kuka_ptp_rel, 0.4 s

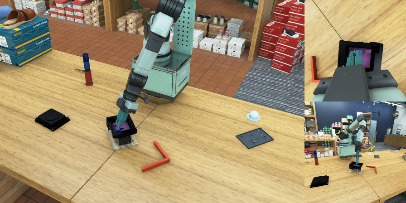R joints -42 49 -31 130 -10 -12 61, 432 13 105, 41 -21 -89, -46 -89 0, 6. Camera 1320 669 973, -72 -40 -57, -48 88 0

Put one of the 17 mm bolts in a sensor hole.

PTP_REL {A1 0.48, A2 2.01, A3 0.17, A4 -0.31, A5 0.53, A6 -1.99, A7 0.01}
GRIP(0.0)
